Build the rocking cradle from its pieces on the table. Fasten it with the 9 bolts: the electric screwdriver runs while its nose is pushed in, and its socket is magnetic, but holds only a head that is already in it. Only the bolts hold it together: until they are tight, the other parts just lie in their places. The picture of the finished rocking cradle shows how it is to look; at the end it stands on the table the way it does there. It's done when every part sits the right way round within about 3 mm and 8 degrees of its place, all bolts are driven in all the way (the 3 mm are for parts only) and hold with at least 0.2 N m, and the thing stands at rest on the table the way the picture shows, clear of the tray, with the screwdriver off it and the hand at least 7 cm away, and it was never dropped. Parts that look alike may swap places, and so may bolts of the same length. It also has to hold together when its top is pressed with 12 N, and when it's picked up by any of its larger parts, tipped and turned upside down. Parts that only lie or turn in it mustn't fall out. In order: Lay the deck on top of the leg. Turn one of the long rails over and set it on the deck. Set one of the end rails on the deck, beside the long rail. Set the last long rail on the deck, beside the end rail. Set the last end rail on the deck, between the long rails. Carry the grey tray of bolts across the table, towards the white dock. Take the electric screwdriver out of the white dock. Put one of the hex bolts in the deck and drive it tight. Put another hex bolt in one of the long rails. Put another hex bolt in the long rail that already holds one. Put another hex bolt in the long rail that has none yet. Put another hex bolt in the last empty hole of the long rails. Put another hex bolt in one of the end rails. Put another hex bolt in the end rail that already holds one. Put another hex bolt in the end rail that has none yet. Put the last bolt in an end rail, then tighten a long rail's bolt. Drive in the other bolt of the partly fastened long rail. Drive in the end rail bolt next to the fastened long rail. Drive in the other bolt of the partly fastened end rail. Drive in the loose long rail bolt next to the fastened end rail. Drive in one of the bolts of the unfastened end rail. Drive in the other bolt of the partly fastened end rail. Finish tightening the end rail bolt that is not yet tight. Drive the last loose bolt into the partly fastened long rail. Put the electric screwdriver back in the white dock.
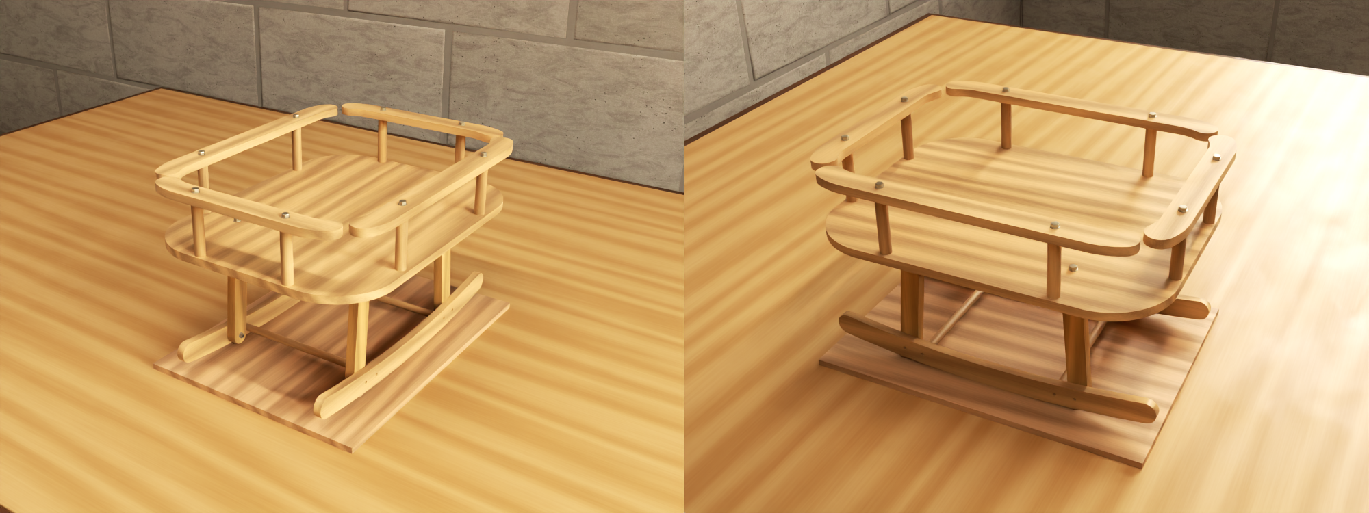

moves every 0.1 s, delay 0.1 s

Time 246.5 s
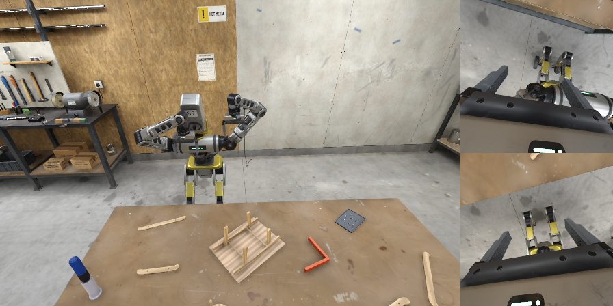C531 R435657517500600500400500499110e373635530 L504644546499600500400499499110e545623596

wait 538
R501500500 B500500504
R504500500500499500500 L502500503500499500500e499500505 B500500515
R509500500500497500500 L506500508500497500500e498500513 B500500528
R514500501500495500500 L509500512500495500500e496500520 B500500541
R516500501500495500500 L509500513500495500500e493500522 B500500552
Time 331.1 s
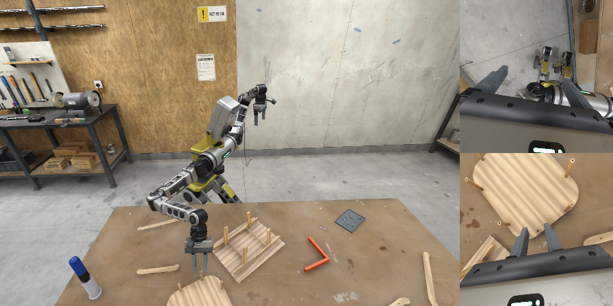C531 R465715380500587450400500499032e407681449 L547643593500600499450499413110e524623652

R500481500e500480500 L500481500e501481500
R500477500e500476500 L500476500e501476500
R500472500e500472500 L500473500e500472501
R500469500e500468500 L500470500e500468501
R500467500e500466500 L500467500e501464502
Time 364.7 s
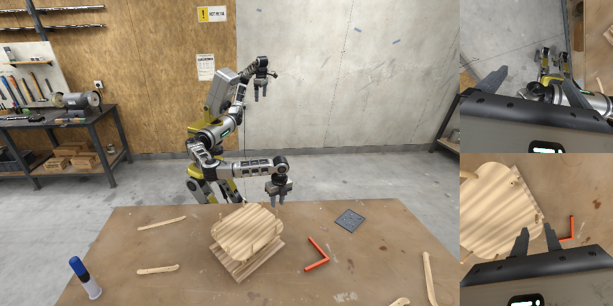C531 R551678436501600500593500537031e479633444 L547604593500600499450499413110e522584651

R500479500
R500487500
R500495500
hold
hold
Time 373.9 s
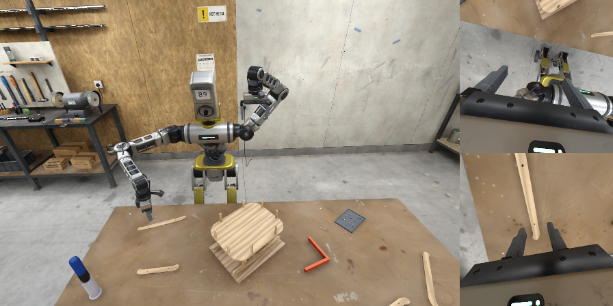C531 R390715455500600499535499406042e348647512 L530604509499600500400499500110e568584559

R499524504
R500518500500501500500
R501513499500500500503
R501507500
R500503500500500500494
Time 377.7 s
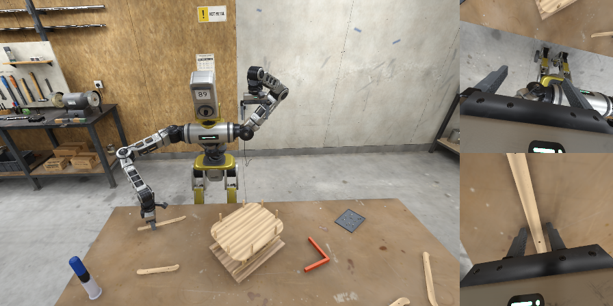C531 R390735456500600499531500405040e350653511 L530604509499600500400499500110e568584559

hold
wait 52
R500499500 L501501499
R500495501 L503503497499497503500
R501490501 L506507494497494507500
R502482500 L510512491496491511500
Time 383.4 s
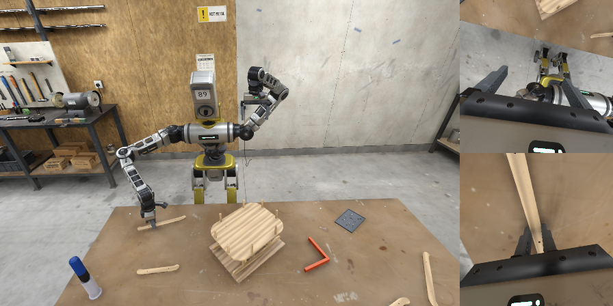C531 R390734456500600499531500405020e350653511 L530604508497600499400497498110e569585559

R504475498499498499500 L514516487495488516497
R510471497496496496500 L519519483495485521500
R517468496493494494500 L522520480496483524492
R525466495490491492500 L519520479499483525500
R530465494488488489500 L516519479502484525493
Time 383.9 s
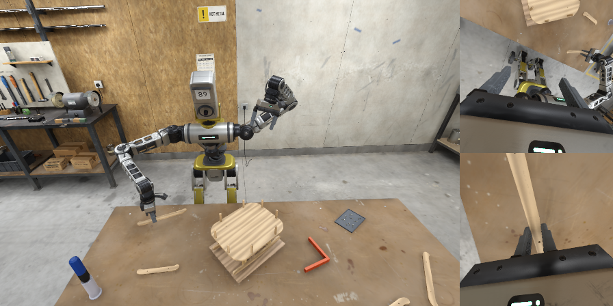C531 R395720455505600493536492407020e348649514 L539613500466593487410464476099e585603560

R532462493487487488500 L514518481506485526500
R533460493485487488500e495490507 L512518483509487526492
R535461493484486488500 L509516484512489525500
R534462492484486488500 L505512485515491524493
R534460492483486488500 L500510487519493523500
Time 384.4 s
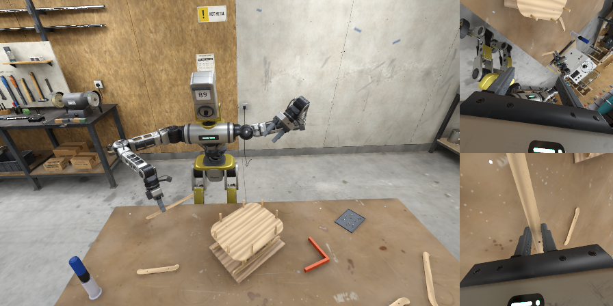C531 R413699451529591471552459425020e345645518 L546623489429569485447434447084e595631552

R534458492481486488500 L497510489521494522493e501526486
R534458492481486488500 L494507491523496520500
R533458493481486488500 L490505492524497518493
R532457496480487488500 L486502492525498516500e497466504
R532456497479487488500 L484501491527499515493
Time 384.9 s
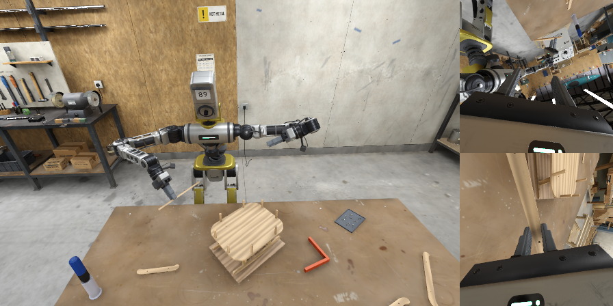C531 R431676447557568454556427461020e345643518 L543628483408539500478449417063e596637549

R532457498479488488500 L481500489528500513500
R531459500480488489500 L478499488528502512491
R528458502481489489500 L476499486529502510500
R527457503481490489500e506499491 L474498485530503509497
R527456506481491490500 L471498484530504508500
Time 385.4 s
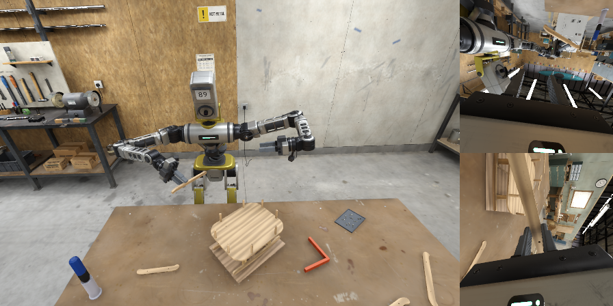C531 R449652446579535449543410505020e347645515 L532628478402513516484496401047e591618541

R526458508482492490500 L468499483529505506500
R522463509484493491500 L465498480529506503500
R519467508487494492500 L463498477529507501500
R514476506491496494500 L460502474527507498500
R509485504494497497500 L459505473525508496500e470504457
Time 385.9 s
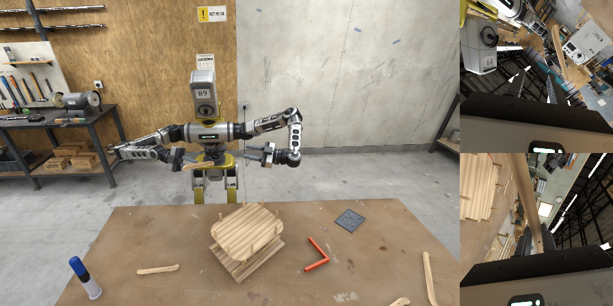C531 R462630450589505455525412540020e351645508 L513627468404493528472549417044e579607519

Re501497498 L460506472522508492500e473513461
R501498501499500499500 L463507472519508489500e474515464
L465507478515506489500e474511470
L467507484512504490500e479511478
L471505492507503492500e489511486
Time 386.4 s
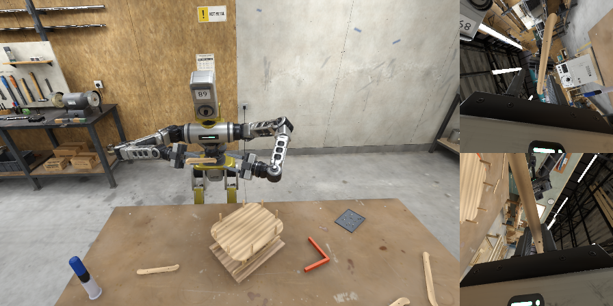C531 R464626451590499457521414546020e352644507 L491630454408495540473581448044e562612498

L476502499503502495500e497510493
L484501503501500497500
L491500503
L496499502
L499500501
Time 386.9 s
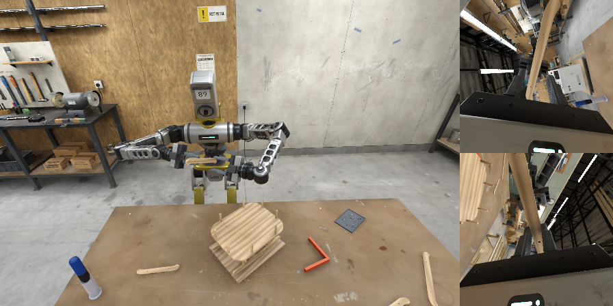C531 R464626451590499457521413545020e352644507 L480632453409500542479587455044e559615494

hold
hold
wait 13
L499500501
L493501503e501503500
L487501506
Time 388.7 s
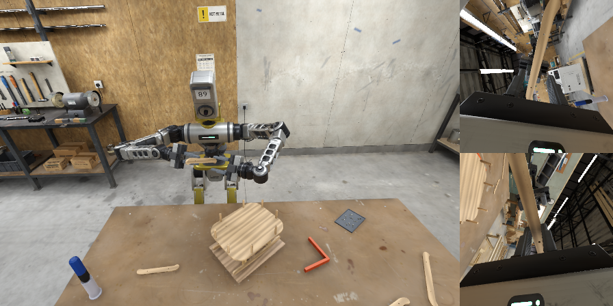C531 R464626451590499457521413545020e352644507 L479632453409500542479586454044e559615494

L481502509501501500500e499503498
L477500511e499505497
L479501511
L484501509e500503499
L489499506
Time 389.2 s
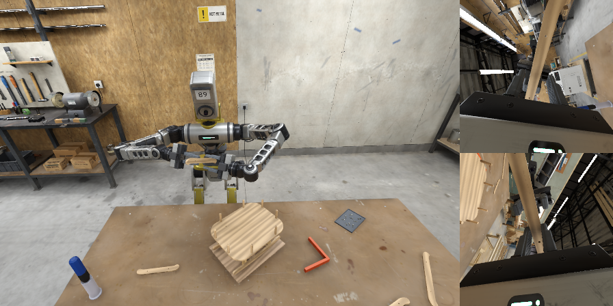C531 R464626451590499457521413545020e352644507 L469632458410500543478587455044e558617493

L494499503
hold
hold
L500500500500500500460
L500500500500500500460
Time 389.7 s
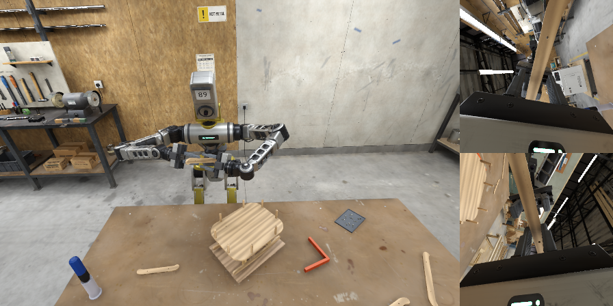C531 R464626451590499457521413545020e352644507 L466632460410500543478587455044e558617493

L500500500500500500460
L500500500500500500479
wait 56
R500500500500500500524
hold
hold
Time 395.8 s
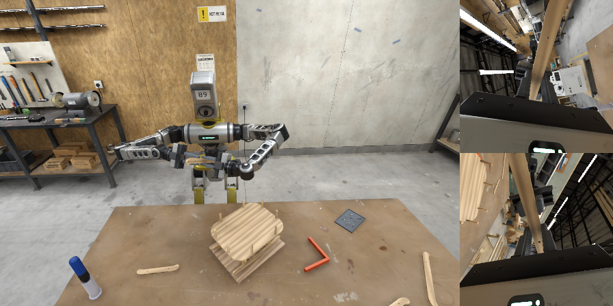C531 R464626451590499457521413545032e352644507 L466632460410500543478587455020e558617493

hold
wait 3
R497500501
R493499503
R487499507 L501500499
R481499509 L504500498
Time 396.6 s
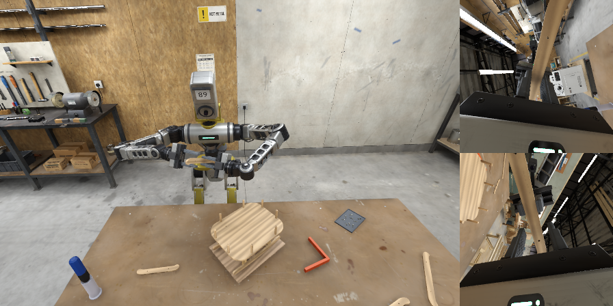C531 R463626451590499457521413545044e351644508 L466632460410500543478587455020e558617493

R472501509501500501500 L510500498499499499500
R465502510503501501500 L516499498498497497500
R462504509505503501500 L524497500495492494500
R460505505508504503500 L531495502493487491500
R458507501512506504500 L537494505491482488500e538486545
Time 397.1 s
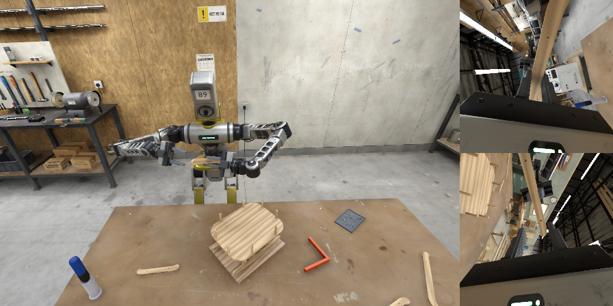C531 R446627456589502455523412541044e342647523 L473631459407506537485586451020e564615498

R455509498515508504500 L541495506489479485500
R454510498517509503500 L545494507489477485500
R453510499518510503500 L547493507491475487500
R454509501517510503500 L547494507492476489500
R458510504516509502500 L545495508493478491500e523524552
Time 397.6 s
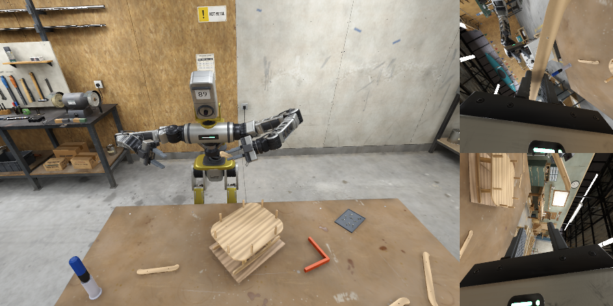C531 R421632457581522445532406510044e337642543 L497628462405532493529573439020e584610528

R463510504514509501500 L541496509495481493500
R470508505512507501500 L537498509496484496500
R475506505510506501500 L534499510496486498500
R480505504508505501500 L532501511497488499500
R486503503506503501500 L528504512498490501500e498585487
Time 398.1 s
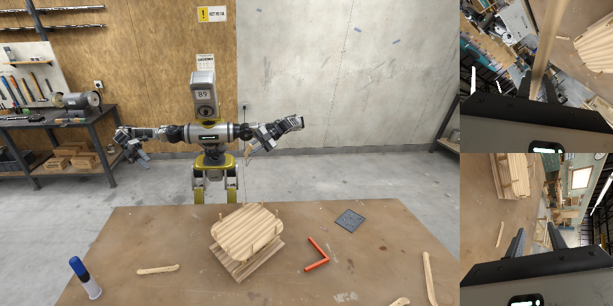C531 R402636460572538441533408481044e336638556 L519626466417538458556563446020e595632549

R491502502504502500500 L527507513499492503500
R493501502503502500500 L526510514500496504500
L520516515502503506500
L510524512504511507500
L494528508506520505500
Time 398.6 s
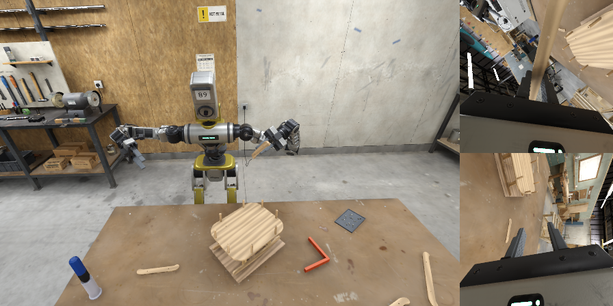C531 R397637462569542441532409473044e336638558 L532630473419530450556566450020e590669545

L481528503507526501500
L475524498506525497500e502485478
L474522495505522494500e494495463
L473522492504521490500e487501452
L471522489504520487500
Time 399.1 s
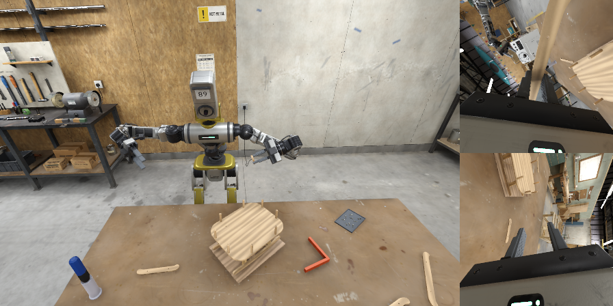C531 R397637462569542441533409473044e336637558 L523644475406534491532573439020e588670534

L470522487502519483500
L469524483500517479500
L470526479498514475500e474478451
L474526477495510472500e480467461
L480526477493506471500e483462469
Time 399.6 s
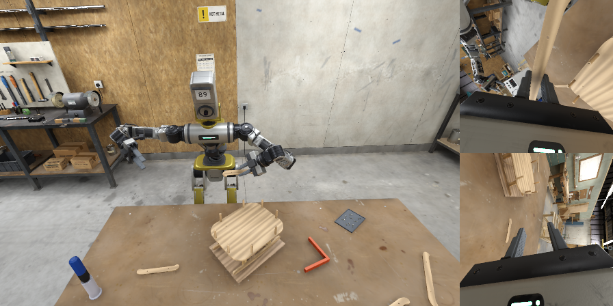C531 R397637462569542441533409473044e336637558 L506658466427565522534562430020e574665505

L486526474492502470500e483462474
L491526472490499470500e481463478
Re500501500 L496524471489497472500e480466481
L500522472490496474500
L503524477492496479500
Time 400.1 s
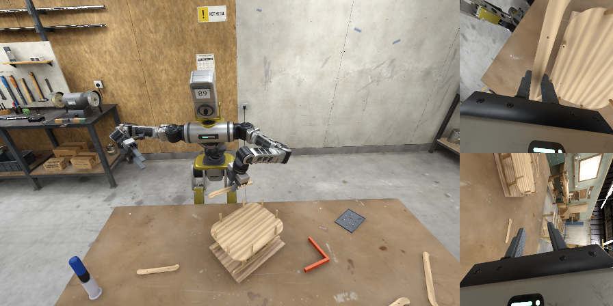C531 R397637462569542441532409473044e336637559 L498672452475596511556524420020e563644491

L502523483494498485500e487493492
Re500500501 L502523490496499492500e495494497
L501520495498499496500
L500516498
L499510499
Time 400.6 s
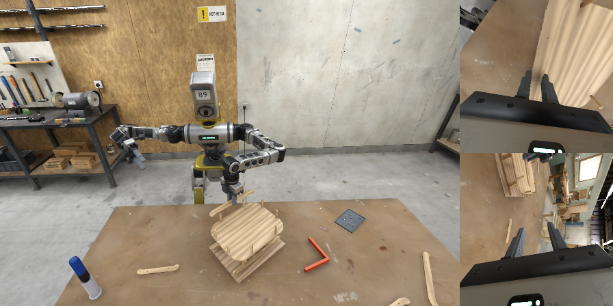C531 R397638462569542441532409473044e336638558 L499684444500600501562501422020e556641487

L500505500
hold
hold
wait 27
L500502500499500500500
L501504500
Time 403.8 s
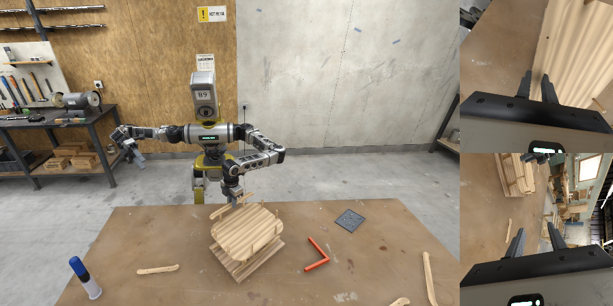C531 R397637462569542441532409473044e336638558 L499687444500600501562501422020e556642487

L501505500
L500505500
L499505500
L500504500
L500502499
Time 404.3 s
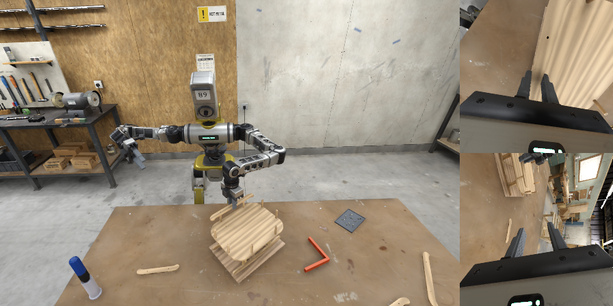C531 R397637462569542441532409473044e336638558 L499689444500600500562500422020e557644487

L500501499
hold
L500501500500500499516
hold
L500501500500500500500
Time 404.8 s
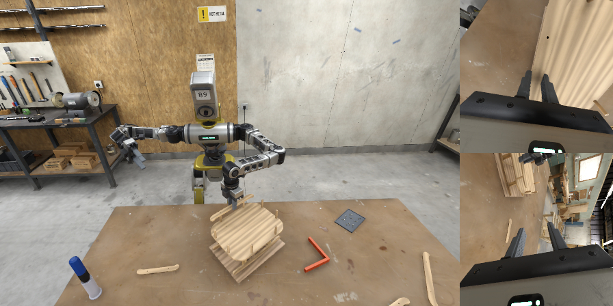C531 R397637462569542441533409473044e336638558 L499690444500600500562500422025e556644487

hold
hold
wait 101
L500499500
L500495500
L501489500
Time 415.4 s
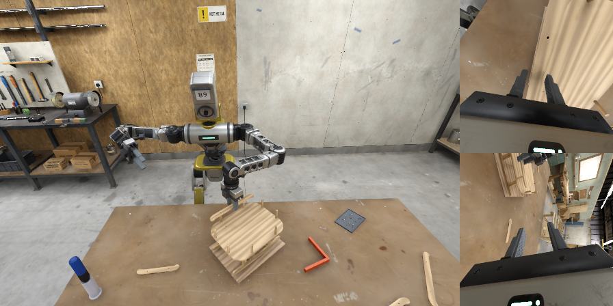C531 R397637462569542441532409473044e336638558 L499690444500600500562500422036e556644487

L501482501499500501500
L503477502498500502500
L507473504495500506500
L511470507492500510500
L518468510488500514500
